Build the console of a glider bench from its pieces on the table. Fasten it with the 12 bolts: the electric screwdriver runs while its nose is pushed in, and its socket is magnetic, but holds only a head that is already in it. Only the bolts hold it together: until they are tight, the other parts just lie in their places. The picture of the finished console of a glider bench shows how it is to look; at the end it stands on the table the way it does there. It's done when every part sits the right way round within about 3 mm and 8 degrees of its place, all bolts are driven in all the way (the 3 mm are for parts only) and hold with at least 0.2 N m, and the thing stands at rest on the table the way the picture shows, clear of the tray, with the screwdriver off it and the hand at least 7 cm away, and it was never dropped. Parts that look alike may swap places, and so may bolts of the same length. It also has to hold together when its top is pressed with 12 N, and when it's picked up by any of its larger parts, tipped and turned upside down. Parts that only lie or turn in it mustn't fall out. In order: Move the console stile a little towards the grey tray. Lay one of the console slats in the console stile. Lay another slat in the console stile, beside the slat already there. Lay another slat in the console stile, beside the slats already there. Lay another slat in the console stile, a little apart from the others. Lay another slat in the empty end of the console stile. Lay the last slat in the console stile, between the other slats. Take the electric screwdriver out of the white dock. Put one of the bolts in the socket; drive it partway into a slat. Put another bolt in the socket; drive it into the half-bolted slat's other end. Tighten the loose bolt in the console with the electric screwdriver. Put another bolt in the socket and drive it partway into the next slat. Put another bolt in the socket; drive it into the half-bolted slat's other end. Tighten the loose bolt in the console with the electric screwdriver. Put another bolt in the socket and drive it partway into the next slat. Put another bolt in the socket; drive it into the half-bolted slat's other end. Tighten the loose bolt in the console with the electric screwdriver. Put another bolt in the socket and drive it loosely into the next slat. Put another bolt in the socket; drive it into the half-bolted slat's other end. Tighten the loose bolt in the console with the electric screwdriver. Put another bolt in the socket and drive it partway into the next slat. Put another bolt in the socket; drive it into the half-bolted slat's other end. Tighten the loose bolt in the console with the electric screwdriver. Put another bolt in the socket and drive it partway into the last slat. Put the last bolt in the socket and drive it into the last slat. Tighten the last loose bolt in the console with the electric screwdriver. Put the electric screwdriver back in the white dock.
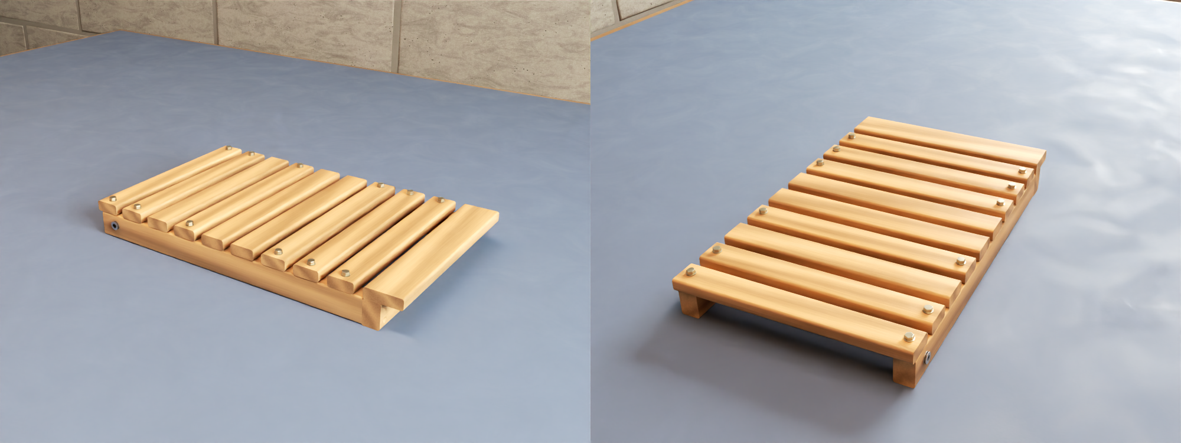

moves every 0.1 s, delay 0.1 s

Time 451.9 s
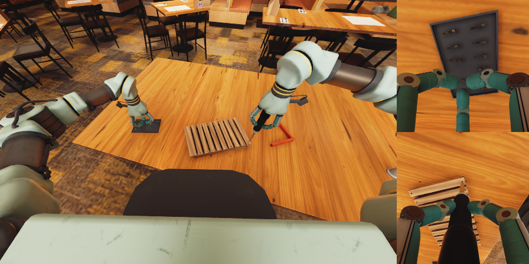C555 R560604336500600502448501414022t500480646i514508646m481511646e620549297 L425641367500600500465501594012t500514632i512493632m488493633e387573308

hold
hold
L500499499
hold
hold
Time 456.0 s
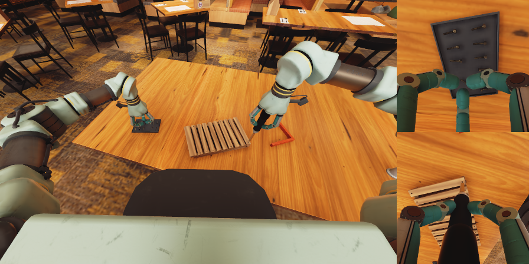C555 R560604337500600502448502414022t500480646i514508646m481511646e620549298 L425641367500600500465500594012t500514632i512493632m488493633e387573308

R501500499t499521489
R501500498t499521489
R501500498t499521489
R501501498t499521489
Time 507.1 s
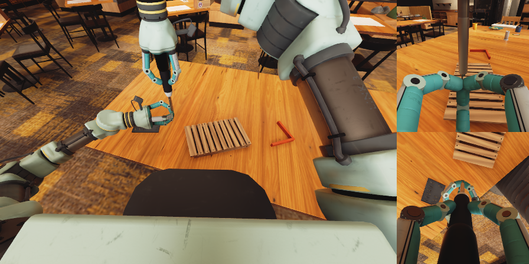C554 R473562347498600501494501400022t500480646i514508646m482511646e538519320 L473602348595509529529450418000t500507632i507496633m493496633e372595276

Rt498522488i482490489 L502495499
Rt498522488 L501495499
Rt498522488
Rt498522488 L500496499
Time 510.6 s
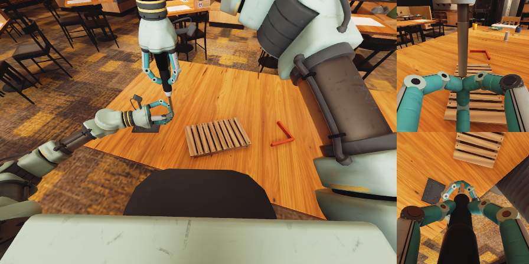C554 R473561347498600501494501400022t500480646i514508646m482511646e538519320 L472600347595509529530450418000t500507633i506495633m492496633e371594276

Rt498522488 Lt500495496
Rt498522488i482490489
Rt498522488
Rt498522489m525482483
Rt498522489
Rt498522488 Lm509505493
Rt498522488 Li495505495m508504494
Rt498522489 L501498499t500496497i496504496m507504495
Rt498522489 L502499499t500497498i497504497m506503496
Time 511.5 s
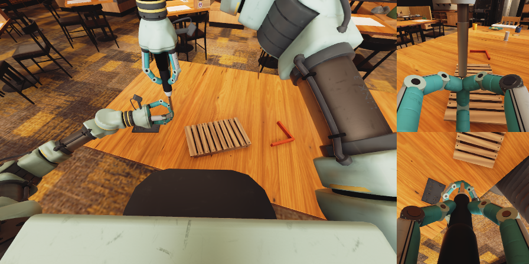C554 R473561347498600501494501400022t500480646i514508646m482511646e538519320 L472600347595509529529450418000t500507633i506495633m492496633e371594276

Rt498522488 L502501499t500498498i498503497m505503496
Rt498522488 L502502499i498503498m505502497
Rt498522488m525482482 L501504499m504502497
Rt498522488 L501506498t500498499i499503499
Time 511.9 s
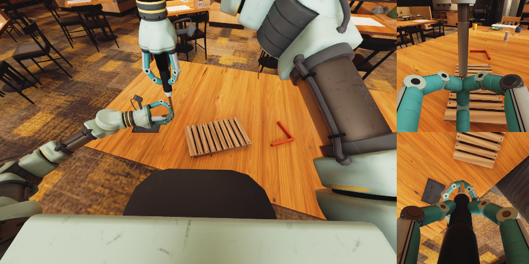C554 R473562347498600501494501400022t500480646i514508646m482511646e538519320 L473601348595509529529451418000t500507632i506495633m493496633e372595276

Rt498523488m525482483 L500507498m503502498
Rt498523488 L500507498i499502499
Rt498522488 Lt500498499
Rt498522488m524482483 L501502499
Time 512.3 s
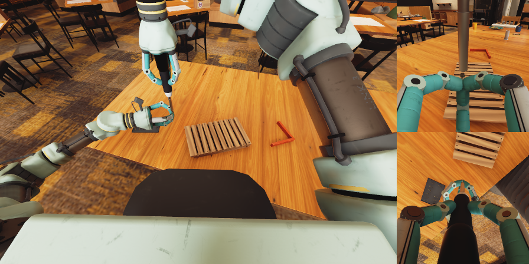C554 R473562347498600501494501400022t500480646i514508646m482511646e538519320 L472603347595509529529450418000t500507633i506495633m493496633e372596275

Rt498522488
Rt498522488m525482483
Rt498522488
Rt498522488
Rt498522488
Rt498522488
Rt498522488
Rt498522488
Rt498522488
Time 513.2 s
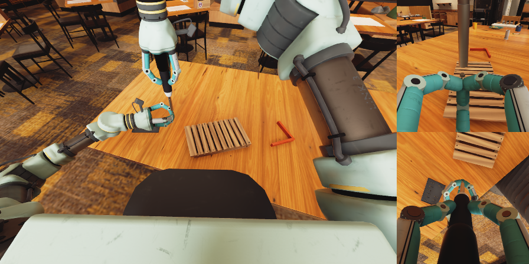C554 R473562347498600501494501400022t500480646i514508646m482511646e538519320 L472604348595509529529450418000t500507633i506495633m493496633e372596275

Rt498522488
Rt498522488
Rt498522488
Rt498522488
Rt498522488
Rt498522488
Rt498522488
Rt498522488
Rt498522488
Rt498522488
Rt498522488
Rt498522488
Rt498522488
Rt498522488
Rt498522488
Rt498522488
Rt498522488
Rt498522488
Rt498522488
Rt498522488
Rt498522488
Rt498522488
Rt498522488
Rt498522488
Rt498522488
Rt498522488
Rt498522488
Rt498522488
Rt498522488
Rt498522488
Rt498522488
Rt498522488
Rt498522488
Rt498522488
Rt498522488
Rt498522488
Rt498522488
Rt498522488
Rt498522488
Rt498522488
Rt498522488
Rt498522488
Rt498522488 L501497498
Rt498522488 L501495498
Rt498522488 L501493498
Rt498522488 L501493498
Rt498522488i482489489 L501493498
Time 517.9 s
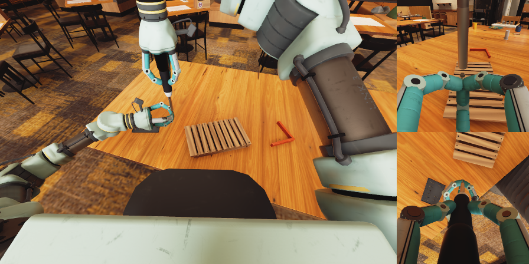C554 R473562347498600501494501400022t500480646i514508646m482511646e538519320 L472603347595509529529450418000t500507633i506495633m493496633e372595275

Rt498522488
Rt498522488
Rt498522488
Rt498522488
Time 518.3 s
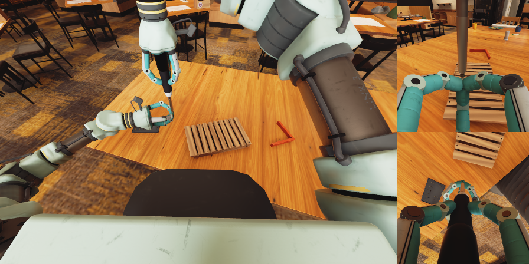C554 R473562347498600501494501400022t500480646i514508646m482511646e538519320 L472602347595509529529450418000t500507633i506495633m493496633e372595275

Rt498522488
Rt498522488
Rt498522488
Rt498522488
Rt498522488
Rt498522488
Rt498522488
Rt498522488
Rt498522488
Rt498522488
Rt498522488
Rt498522488
Rt498522488 Lt500497498i497504498m505503497
Rt498522488 L502498499t500496497i496504497m505503496
Rt498522488 L502497499
Rt498522488 Li496503496m506503496
Rt498522488 L501497498
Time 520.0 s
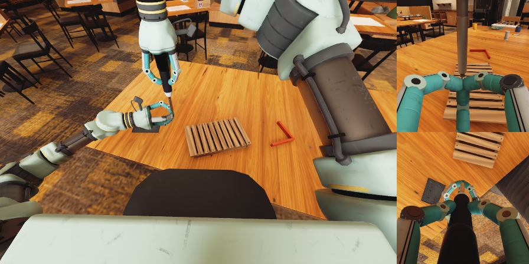C554 R473562347498600501494501400022t500480646i514508646m482511646e538519320 L473601347595509529529450418000t500507633i506496633m493496633e372595275

Rt498522488 L501496498
Rt498522488 L501496499
Rt498522488 L501495499t500496498m505503496
Rt498522488 L501495499
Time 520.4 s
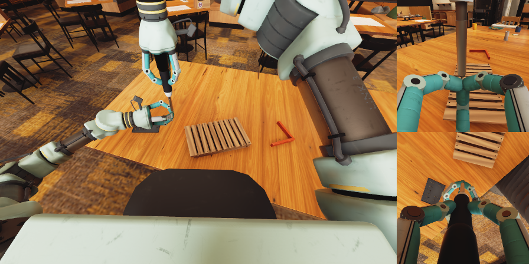C554 R473562347498600501494501400022t500480646i514508646m482511646e538519320 L473601347595509529529451418000t500507632i506495633m493496633e372594276

Rt498522488i482490489 L501494499
Rt498522488
Rt498522488m524482483
Rt498522488
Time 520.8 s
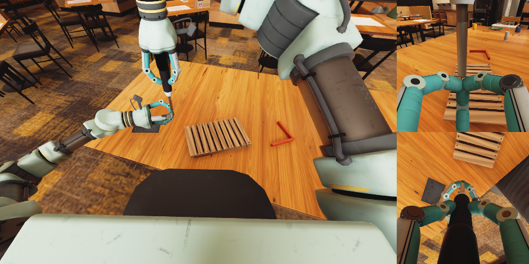C554 R473561347498600501494501400022t500480646i514508646m482511646e538519320 L472600347595509529530450418000t500507633i506495633m493495633e371594276

Rt498522488
Rt498522488
Rt498522488
Rt498522488
Rt498522488
Rt498522488
Rt498522488 L501497498t500497498
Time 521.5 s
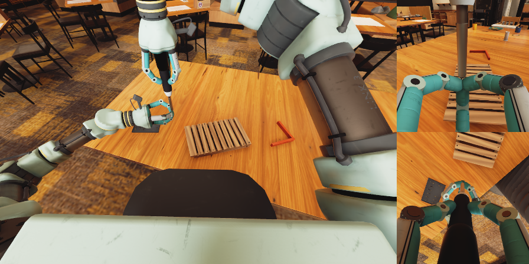C554 R473561347498600501494501400022t500480646i514508646m481511646e538519320 L472600347595509529529450418000t500507633i506495633m492495633e371594276

Rt498522488
Rt498522488 Lm507504495
Rt498522488 Li495505496
Rt498522488 Lt500496497i494505495m508505494
Rt498522488i482489489 Lm509505493
Rt498522488 L501499499t500495496i493506494
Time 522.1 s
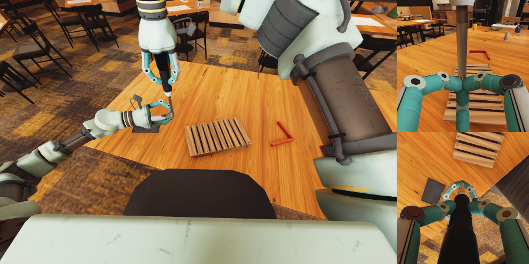C554 R473561347498600501494501400022t500480646i514508646m481511646e538519320 L472600347595509529529450418000t500507633i506495633m492495633e371594276

Rt498522488 L501500499
Rt498522488 L501501499
Rt498522488 L500500498
Rt498522488
Rt498522488
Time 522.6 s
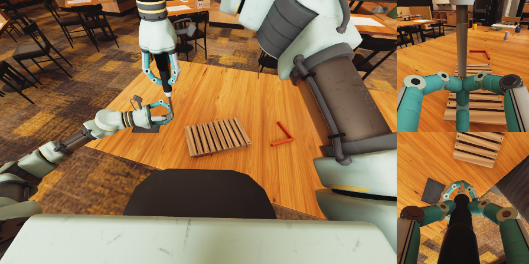C554 R473562347498600501494501400022t500480646i514508646m481511646e538519320 L472600347595509529529451418000t500507633i506495633m493495633e371594275

Rt498522488
Rt498522488 L500498499
Rt498522488 L501497499
Rt498522488 L501496500
Rt498522488
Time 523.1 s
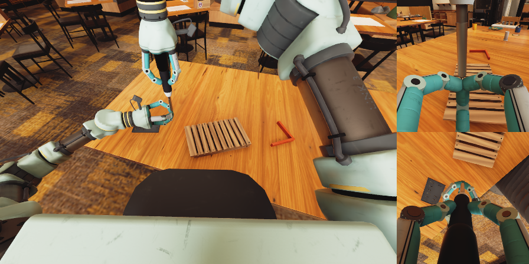C554 R473562347498600501494501400022t500480646i514508646m481511646e538519320 L472600347595509529529450418000t500507633i506495633m493495633e371594275

Rt498522488
Rt498522488
Rt498522488
Rt498522488
Rt498522488
Rt498522488
Rt498522488 Lt500495497
Rt498522488
Rt498522488
Rt498522488
Rt498522488
Rt498522488
Rt498522488
Rt498522488
Rt498522488 L502499499
Rt498522488 L502500499
Rt498522489 L501500499
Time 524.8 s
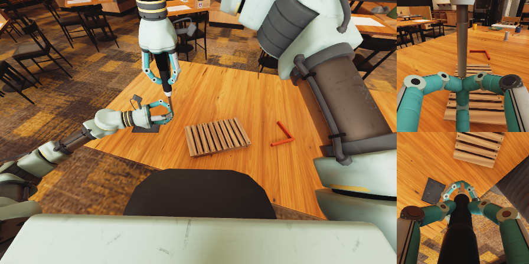C554 R473561347498600501494501400022t500480646i514508646m482511646e538519320 L472600347595509529529451418000t500506633i506495633m493495633e372594276

Rt498522489m525482483
Rt498522489
Rt498522488
Rt498522488 L500498498500500501500
Rt498522488 L501497498
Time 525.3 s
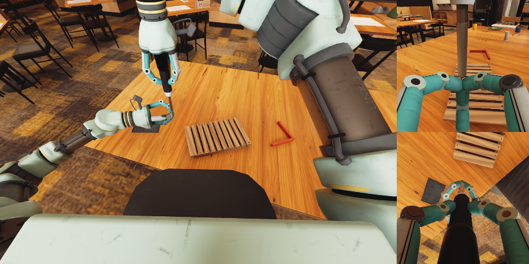C554 R473562347498600501494501400022t500480646i514508646m482511646e538519320 L472600347595509529530451418000t500506633i506495633m493495633e372594276

Rt498522488
Rt498522488m524482483 L502496498
Rt498522488
Rt498522488
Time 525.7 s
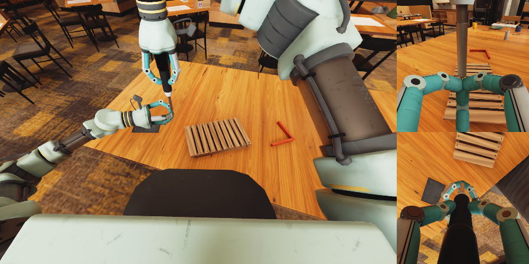C554 R473561347498600501494501400022t500480646i514508646m482511646e538519320 L472600347595510529530451418000t500506633i506495633m493495633e371594276

Rt498522488
Rt498522488
Rt498522488
Rt498522488
Rt498522488
Rt498522488
Rt498522488
Rt498522488
Rt498522488
Rt498522488
Rt498522488 Lm509505493
Rt498522488 Lt500496497i494506494m508504494
Rt498522488 L501498499t500497498i495505495m507504495
Rt498522488 L501499499t500498499i496505496m506503496
Rt498522488 L501500499i497504497
Rt498522488 L501501499t500499499m505502497
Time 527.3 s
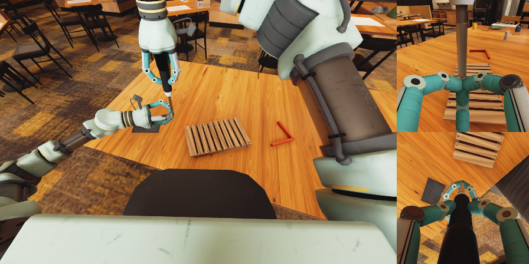C554 R473562347498600501494501400022t500480646i514508646m482511646e538519320 L472600347595510529530451418000t500507633i506495633m493495633e371594276

Rt498522488m525482483 L501503499i498504497
Rt498522488 L501505498m503502497
Rt498522488 L501507498i498503498m503502498
Rt498522488 L501508498
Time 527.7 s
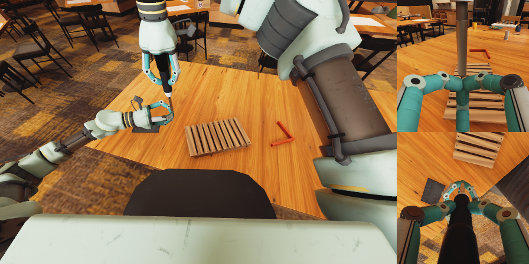C554 R473562347498600501494501400022t500480646i514508646m482511646e538519320 L472602347595510529530451418000t500507633i506495633m493496633e372595275

Rt498522488 L501506499
Rt498522488
Rt498522488
Rt498522488
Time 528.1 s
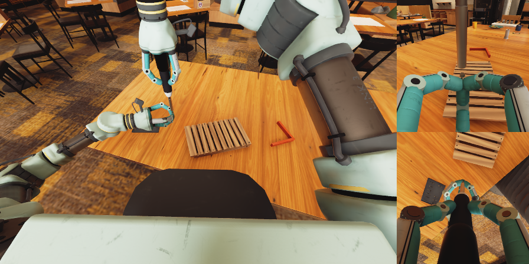C554 R473562347498600501494501400022t500480646i514508646m482511646e538519320 L472604347595510529530451418000t500507633i506495633m493496633e372596275

Rt498522488
Rt498522488
Rt498522488
Rt498522488
Rt498522488 Li498502498
Rt498522488
Rt498522488
Rt498522488
Rt498522488
Rt498522488
Rt498522488
Rt498522488
Rt498522488
Rt498522488
Rt498522488
Rt498522488
Rt498522488
Rt498522488
Rt498522488
Rt498522488
Rt498522488
Rt498522488
Rt498522488
R503498499499501502500t498522488
R509498501496504506500t498522488 L503500498
R516498504493507512500t498522488 L504501498
R522497505491510515500t498522488
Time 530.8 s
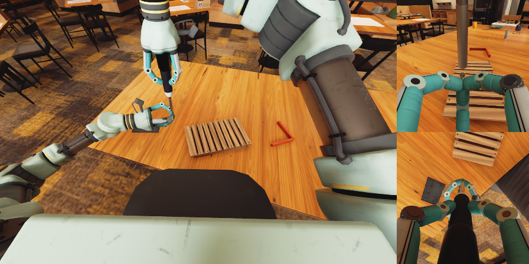C554 R476562348490599496489495401022t500480646i514508646m482511646e542521322 L473604347595510529530451418000t500507633i506495633m493496633e373596275

R524498505490511517500t498522488
R523498504490511517500t498522488
R522499504490511517500t498522489
R521500504490511517500t498522489
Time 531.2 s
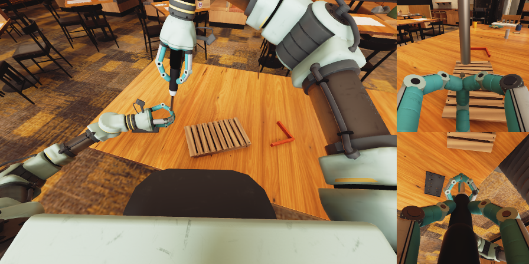C555 R482562349470595487479481404022t500480646i514508646m482511646e555530325 L473604347595510529530451418000t500507633i506495633m493496633e372596275

R521500504490511517500t498522488
R522500504490511517500t498522488m525481482
R523500504490511517500t498522488
R523501503490511517500t498522488
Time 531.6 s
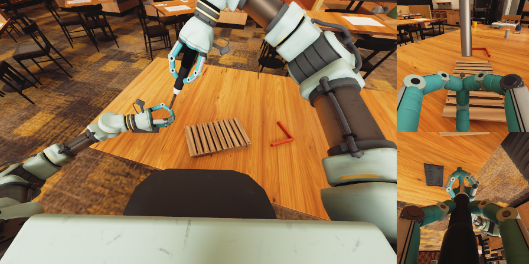C555 R487562351453586483473467410022t500480646i514508646m482511646e568542326 L473604347595510529530451418000t500507633i506495633m493496633e372596275

R522501503490511516500t498522488
R521501503490511516500t498522488
R518502502491510515500t498522488
R514507501494507511500t498522488
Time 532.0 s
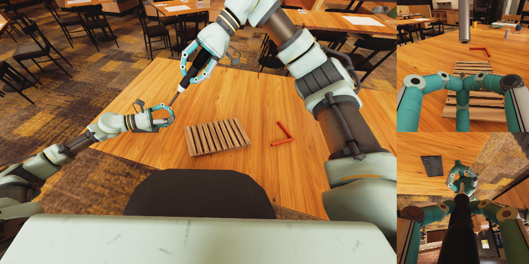C555 R493563352436574481469452418022t500480646i514508646m482511646e578555324 L473604347595510529530451418000t500507633i506495633m493496633e372596275

R510511499497504507500t498522488
Rt498522488
R503504498t498522489
Rt498522489
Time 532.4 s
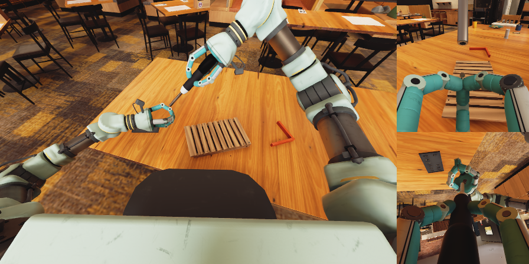C555 R495566352430569481469447421022t500480646i514508646m482511646e581561323 L473604347595510529530451418000t500507633i506495633m493496633e372596275

Rt498522488i481490489
Rt498522488
Rt498522488
Rt498522488
Rt498522488
Rt498522488
Rt498522488
Rt498522488
Rt498522488
Rt498522488
Rt498522488
Rt498522488
Rt498522488
Rt498522488
Rt498522488
Rt498522488
Rt498522488
Rt498522488
Rt498522488
Rt498522488
Rt498522488
Rt498522488
Rt498522488
Rt498522488
Rt498522488
R495496497502498495500t498522488
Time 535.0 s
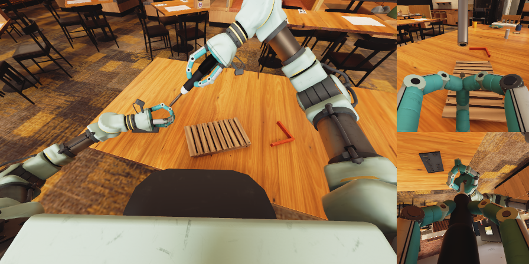C554 R495566352431569481469447421022t500480646i514508646m482511646e581561323 L473604347595510529530451418000t500507633i506495633m493496633e372596275

R488494494505495488500t498522488
R481491493508493483500t498522488
R478489492510492480500t498522488
R478489492510492480500t498522488
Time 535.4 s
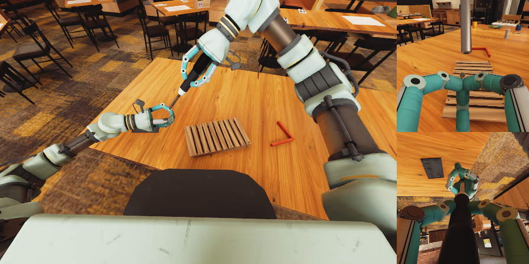C555 R490565351447583483467461414022t500480646i514508646m482511646e574550325 L473604347595510529530451418000t500507633i506495633m493496633e372596275

R479489492510492480500t498522488
R480490492510492480500t498522488
R480489492510492480500t498522488
R479490492510492480500t498522488
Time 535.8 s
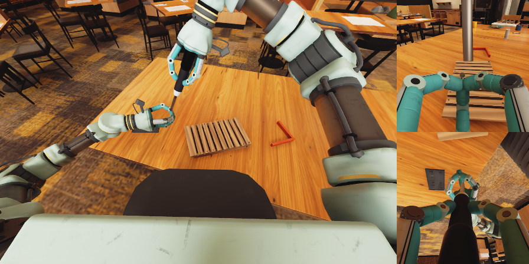C555 R484563349466593487468476408022t500480646i514508646m482511646e561535326 L473604347595510529530451418000t500507633i506495633m493496633e372596275

R478490491510493480500t498522488m525482483
R477491492510493480500t498522488i481489488
R478490492510493480500t498522488
R482497493508494484500t498522488
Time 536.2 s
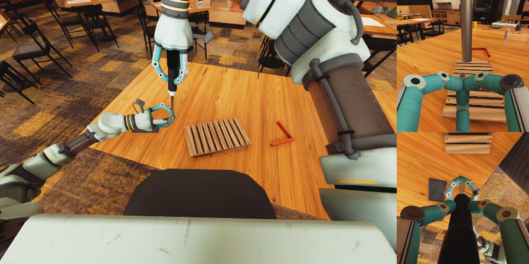C554 R477560347489599496473493404022t500480646i514508646m482511646e545521322 L473604347595510529530451418000t500507633i506495633m493496633e372596275

R488505494506496489500t498522488
R495508496t498522488
R500505497t498522488e494508502
R501501498t498522488
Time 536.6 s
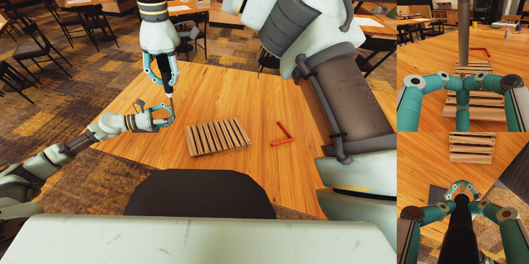C554 R474563346499600501476501403022t500480646i514508646m482511646e539519320 L473604347595510529530451418000t500507633i506495633m493496633e373596275

Rt498522488
Rt498522488
Rt498522488
Rt498522488
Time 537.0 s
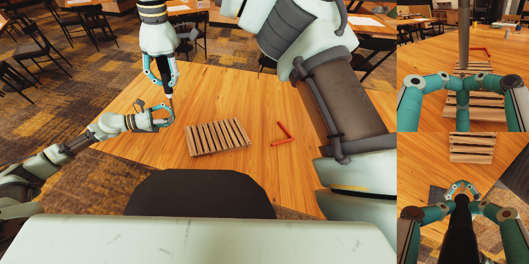C554 R473563346499600501476501403022t500480646i514508646m482511646e538520321 L473604347595510529530451418000t500507633i506495633m493496633e373596275

Rt498522488 L501498499
Rt498522488
Rt498522488
Rt498522488
Rt498522488
Rt498522488
Rt498522488
Rt498522488
Rt498522488
Rt498522488
Rt498522488
Rt498522488
Rt498522488
Rt498522488
Rt498522488
Rt498522488
Rt498522488
Rt498522488
Rt498522488
Rt498522488
Rt498522488
Rt498522488
Rt498522488
Rt498522488
Rt498522488
Rt498522488 Lt500499500
Rt498522488
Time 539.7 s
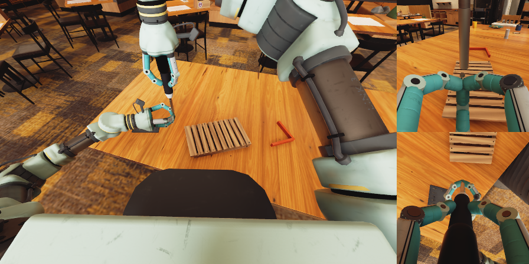C554 R473563346499600501476501403022t500480646i514508646m482511646e538520321 L473604347595510529530451418000t500507633i506495633m493496633e373596275

Rt498522488 L501497498
Rt498522488 L502494497
Rt498522488 L502492497
Rt498522488
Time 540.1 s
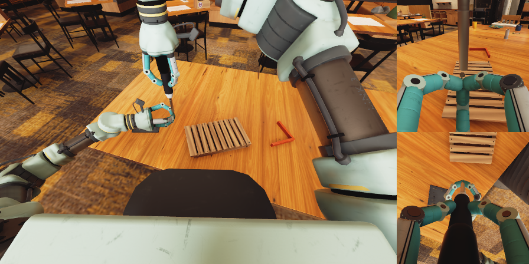C554 R473563346499600501476501403022t500480646i514508646m482511646e538520321 L473603347595510529530451418000t500507633i507495633m493496633e372596275

Rt498522488
Rt498522488
Rt498522488
Rt498522488
Rt498522488
Rt498522488
Rt498522488 Li497501498
Rt498522488
Rt498522488
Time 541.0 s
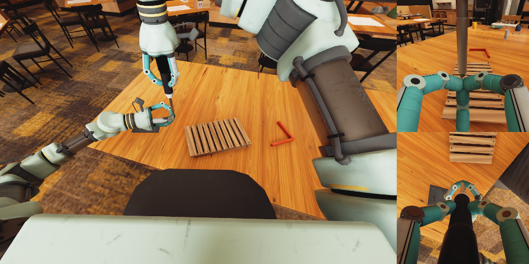C554 R473563346499600501476501403022t500480646i514508646m482511646e538520321 L473603346595510529530451418000t500507633i506495633m493496633e372595275

Rt498522488
Rt498522488i481488488m525483483
Rt498522488 Lt500499499
Rt498522488m525482483
Rt498522488i481489488m525482482
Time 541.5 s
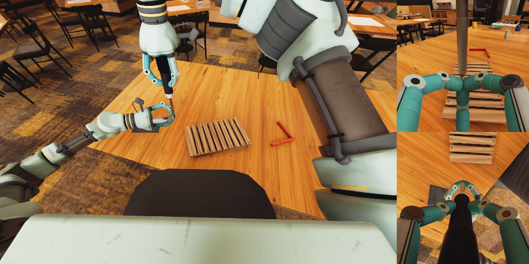C554 R473563346499600501476501403022t500480646i514508646m482511646e538520321 L473603346595510529530451418000t500507633i506495633m493496633e372595275

Rt498522488 Li498502498
Rt498522488m525482483 Lt500497498i496503497m504503497
Rt498522488 Lt500496497m505503496
Rt498522488 L501497499
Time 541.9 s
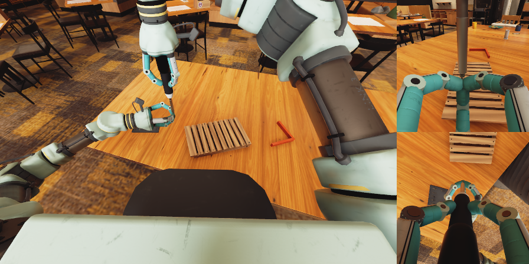C554 R473563346499600501476501403022t500480646i514508646m482511646e538520321 L473603346595510529530451418000t500507633i506496633m493496633e372595275

Rt498522488
Rt498522488 L501496499
Rt498522488
Rt498522488 L501496498
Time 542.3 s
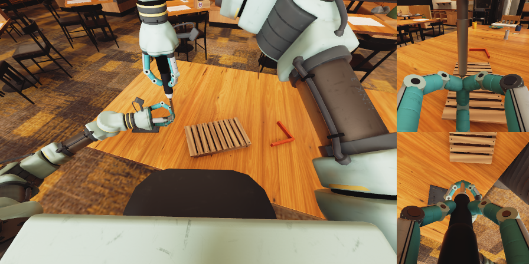C554 R473563346499600501476501403022t500480646i514508646m482511646e538520321 L473602347595510529530451418000t500507633i506495633m493496633e372595275

Rt498522488
Rt498522488 L501496499
Rt498522488 L501495499
Rt498522488
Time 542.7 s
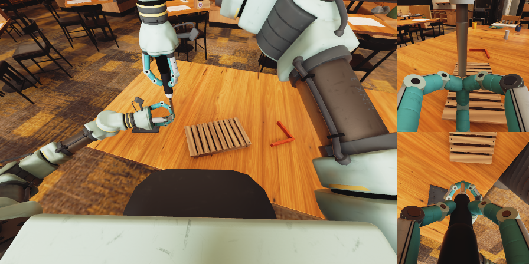C554 R473563346499600501476501403022t500480646i514508646m482511646e538520321 L473601347595510529530451418000t500507633i506495633m493496633e372595276

Rt498522488 L501496498
Rt498522488 Li496504497
Rt498522488
Rt498522488m524482483
Rt498522488
Rt498522488
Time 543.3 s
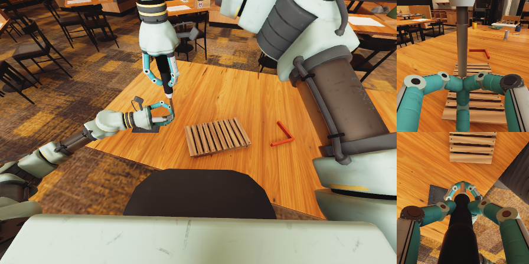C554 R473562346499600501476501403022t500480646i514508646m482511646e538520321 L473601346595510529530451418000t500507633i506495633m493496633e372594275

Rt498522488
Rt498522488
Rt498522488
Rt498522488
Rt498522488
Rt498522488
Rt498522488 Lm506503496
Rt498522488 Lt500496498
Rt498522488 L501499499
Rt498522488 L502500499i497504497m505503496e501500503
Rt498522489 L502501499t500497498m505503497
Rt498522489m525481483 L502503499i498504497m504502497
Rt498522488m525481482 L501504500500500500500i498503498
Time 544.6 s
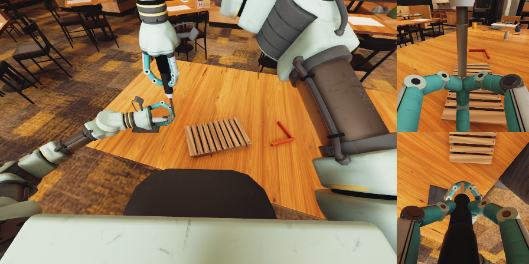C554 R473563346499600501476501403022t500480646i514508646m482511646e538520321 L473601346595510529530451418000t500507633i506495633m493496633e371594276

Rt498522488i480489488 L502506499t500498499m503502498
Rt498522488 L502508498
Rt498522488m525482483 L502508498
Rt498522488
